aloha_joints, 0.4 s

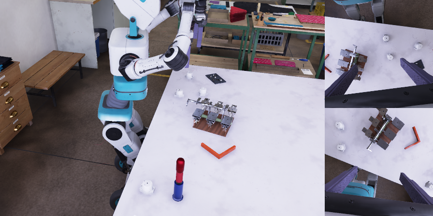R joints 123 40 -75 104 -53 115 -103, 333 -167 414, 0 1 -100, 0 -100 -1, 128. L joints 121 18 -80 75 116 -115 66, 434 83 423, 0 0 -100, -1 100 0, 128. Torso joints 326. Base. Camera 127 -1575 1041, 6 83 -55, 100 -5 2
[2.113, 0.320, -1.401, 1.316, 2.027, -2.004, 1.147, 1.00, 2.153, 0.693, -1.312, 1.823, -0.919, 2.014, -1.800, 1.00, 0.326, 0.000, 0.000, 0.000]

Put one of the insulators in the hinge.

[2.120, 0.366, -1.443, 1.367, 2.043, -1.969, 1.111, 0.93, 2.153, 0.691, -1.312, 1.822, -0.919, 2.014, -1.800, 1.00, 0.325, 0.000, 0.000, 0.000]
